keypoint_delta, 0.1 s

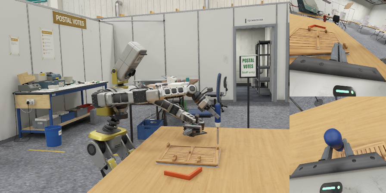R 400 323 1692, 69 70 -22, -30 0 -95, 33. L 234 450 1832, -57 4 -82, -82 1 57, 2. Base. Camera 529, 0 12 99, 100 4 0

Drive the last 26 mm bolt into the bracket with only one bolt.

R501499501497500491502500509 L500500500496500503503500498 B500500500
